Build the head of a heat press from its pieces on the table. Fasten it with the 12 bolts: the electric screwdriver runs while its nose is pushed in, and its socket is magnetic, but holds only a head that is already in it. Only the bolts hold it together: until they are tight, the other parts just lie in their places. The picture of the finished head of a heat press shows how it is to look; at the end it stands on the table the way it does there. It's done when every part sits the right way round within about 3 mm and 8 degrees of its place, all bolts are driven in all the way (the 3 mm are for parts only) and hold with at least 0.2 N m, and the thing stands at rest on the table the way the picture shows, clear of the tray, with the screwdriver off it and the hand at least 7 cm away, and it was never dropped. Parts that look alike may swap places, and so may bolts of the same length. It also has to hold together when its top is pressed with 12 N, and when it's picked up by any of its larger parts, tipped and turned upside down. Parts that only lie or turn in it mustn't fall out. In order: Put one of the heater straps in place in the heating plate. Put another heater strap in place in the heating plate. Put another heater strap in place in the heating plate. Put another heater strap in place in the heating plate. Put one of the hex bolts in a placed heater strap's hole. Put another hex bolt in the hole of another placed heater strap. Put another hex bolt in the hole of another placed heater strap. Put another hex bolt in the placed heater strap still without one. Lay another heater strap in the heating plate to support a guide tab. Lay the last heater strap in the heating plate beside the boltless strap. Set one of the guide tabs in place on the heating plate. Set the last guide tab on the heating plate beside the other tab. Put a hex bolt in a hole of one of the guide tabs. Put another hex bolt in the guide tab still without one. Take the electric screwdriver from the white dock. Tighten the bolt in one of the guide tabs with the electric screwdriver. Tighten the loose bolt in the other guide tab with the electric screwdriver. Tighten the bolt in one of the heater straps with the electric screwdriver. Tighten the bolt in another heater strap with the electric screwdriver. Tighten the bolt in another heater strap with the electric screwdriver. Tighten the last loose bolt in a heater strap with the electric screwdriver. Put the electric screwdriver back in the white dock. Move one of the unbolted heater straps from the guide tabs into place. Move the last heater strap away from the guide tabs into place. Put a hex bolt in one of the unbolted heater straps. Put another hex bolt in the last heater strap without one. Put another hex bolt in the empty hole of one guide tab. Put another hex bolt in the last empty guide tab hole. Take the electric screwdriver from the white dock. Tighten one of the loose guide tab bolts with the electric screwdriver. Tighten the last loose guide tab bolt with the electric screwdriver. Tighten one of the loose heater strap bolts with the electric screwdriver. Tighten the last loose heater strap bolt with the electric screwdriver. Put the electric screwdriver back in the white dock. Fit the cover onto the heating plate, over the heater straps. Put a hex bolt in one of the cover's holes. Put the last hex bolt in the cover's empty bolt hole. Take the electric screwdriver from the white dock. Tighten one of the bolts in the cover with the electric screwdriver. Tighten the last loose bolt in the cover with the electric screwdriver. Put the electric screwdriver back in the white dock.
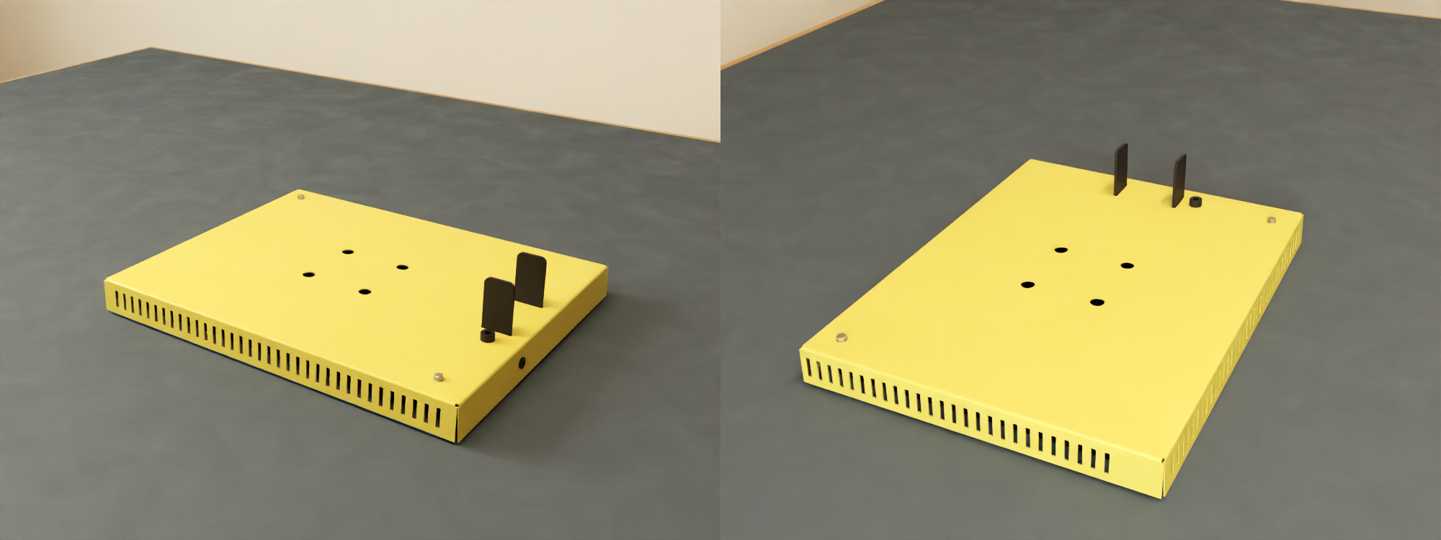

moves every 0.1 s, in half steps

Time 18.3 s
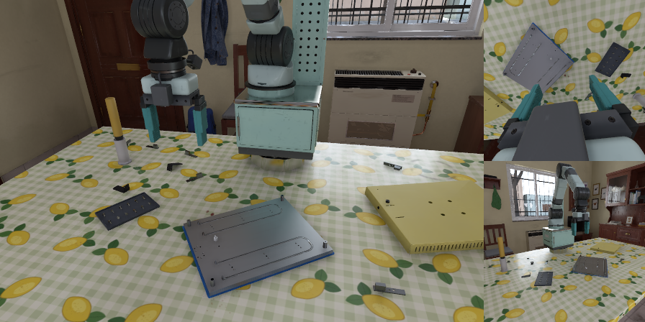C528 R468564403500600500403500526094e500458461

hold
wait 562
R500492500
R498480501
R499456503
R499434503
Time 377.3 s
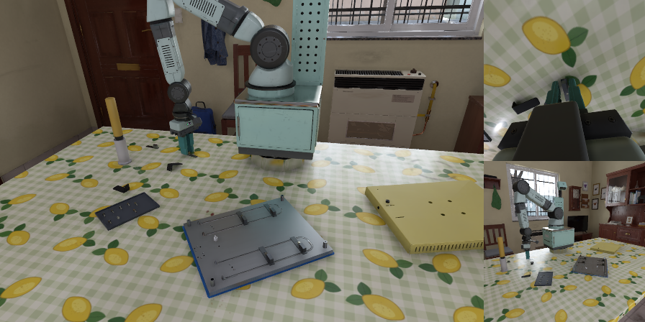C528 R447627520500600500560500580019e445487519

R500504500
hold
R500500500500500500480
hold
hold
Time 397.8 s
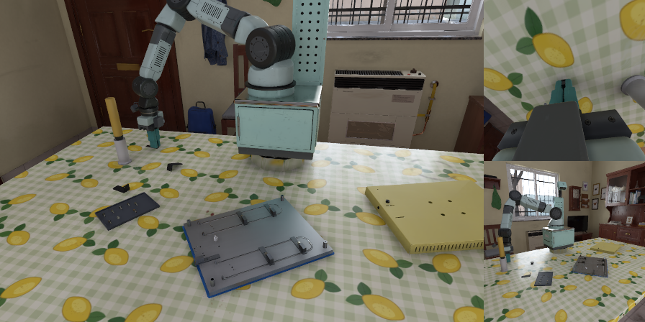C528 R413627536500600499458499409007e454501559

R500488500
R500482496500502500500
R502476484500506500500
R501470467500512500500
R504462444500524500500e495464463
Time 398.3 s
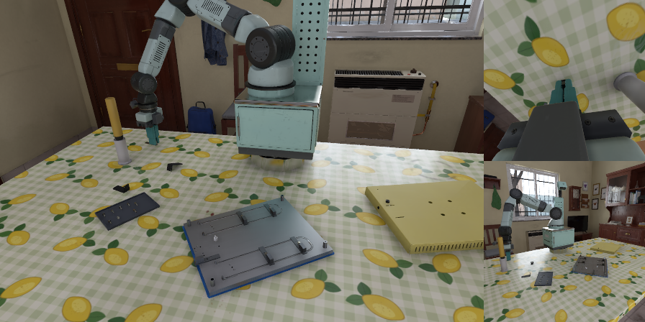C528 R413623534500600499455499411007e455497557

R509460422500532500500
R512462407502540499500
R514466398500544500500
R517468394500546500500
R519472400499546498500e490468423
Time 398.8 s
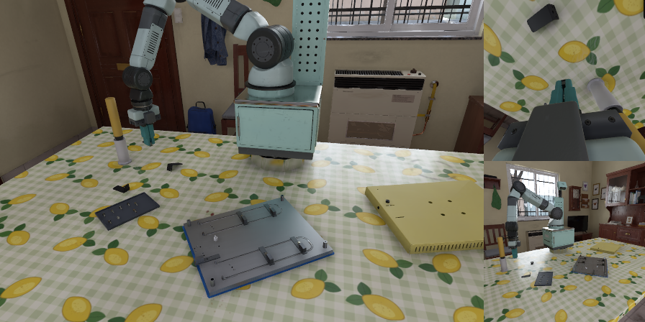C528 R415614513500600500429500430007e451486538

R520476397499546498500
R524480400500548500500
R524484402500546500500
R526488405500546500500
R526492405500546500500e502488420
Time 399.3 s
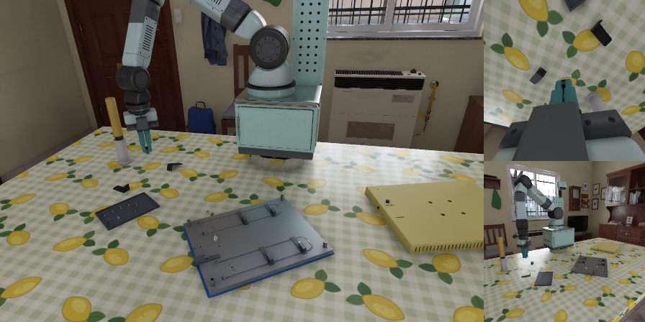C528 R422608484500600500405500468007e450479516

R528492405500546500500
R530494404500548500500
R531496403500548500500
R534496404498546501500
R537496405498546501500
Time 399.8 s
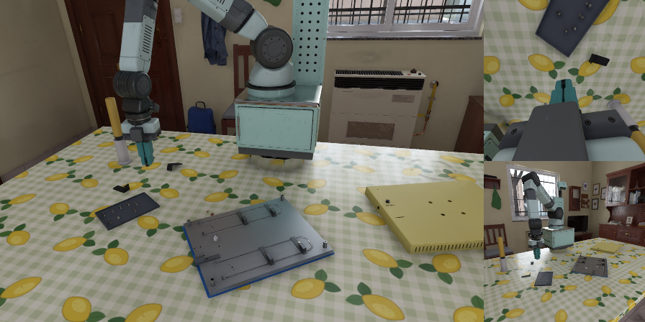C528 R429607460500600500400500509007e452477494

R540498403500546500500
R542500403500546500500
R547502403500546500500
R551502403499546498500
R552504405499546498500
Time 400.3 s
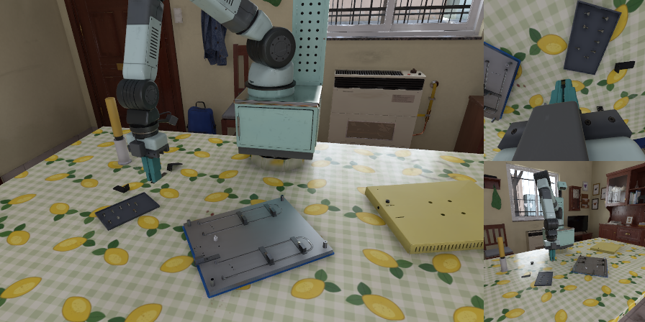C528 R441607435500600500412500548007e460478472

R555508406500546500500
R557514407498546501500
R564520402498548501500e548524420
R567524405500546500500
R569528408500544500500
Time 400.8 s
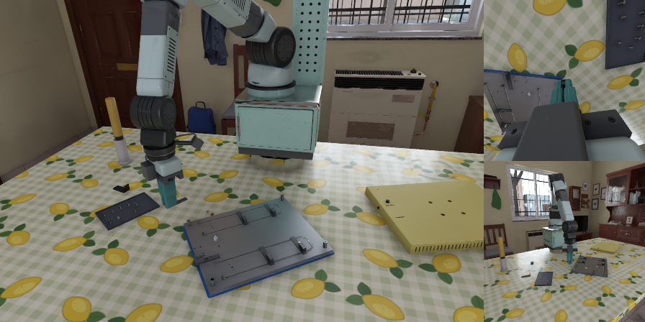C528 R456611411500600500440500580007e472483452

R566534416500540500500
R556538429498532501500
R541536449498522501500
R524530470498514501500
R510524487
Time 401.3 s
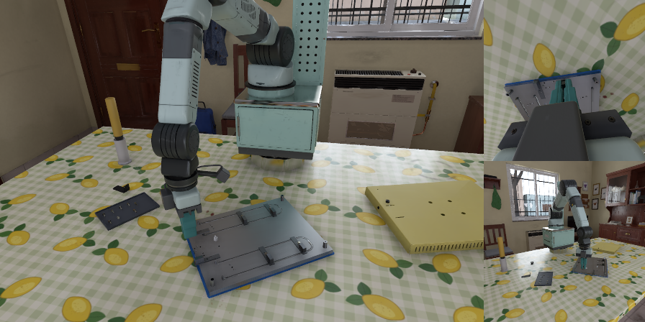C528 R468619395500600500462500592007e482492438

R505520498
R498512501500500500500
R498508501
hold
hold
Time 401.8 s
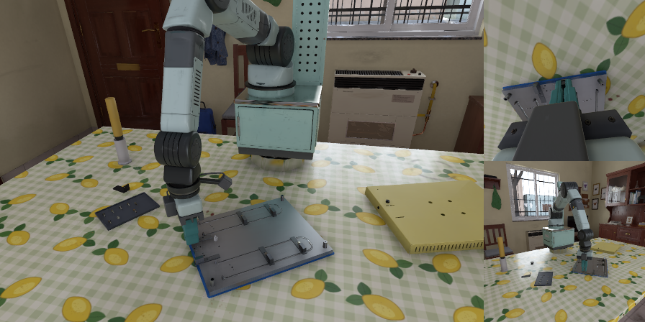C528 R469623394500600500462500593007e482495436

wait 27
R501502502
R499506503
R499508503
R498508501
R499506498
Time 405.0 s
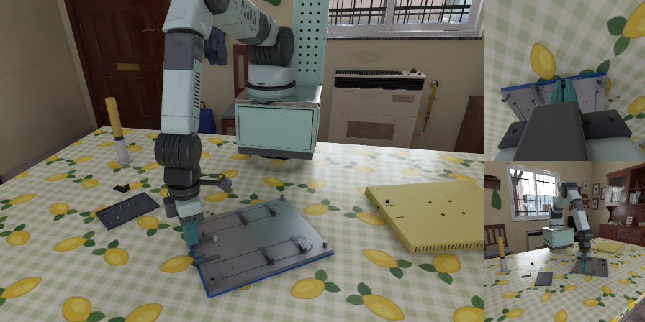C528 R469624395500600500462500593007e482495436

R500504500
R500502500
hold
R500502500
hold
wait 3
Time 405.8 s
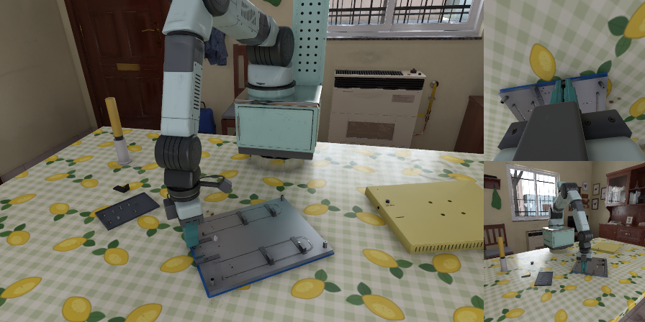C528 R469625395500600500462500593007e482496435

R500500500500500500514
R500500500500500500508
hold
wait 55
R500496500
R500492500
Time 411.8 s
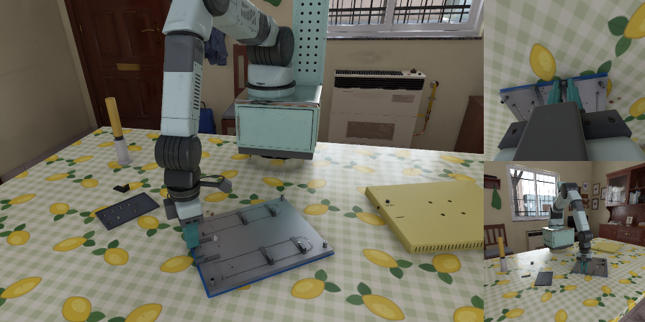C528 R469625395500600500462500593015e482496435

R500484500
R497478503500504500500
R489472514500510500500
R475470528500518500519
R459468546500532500500
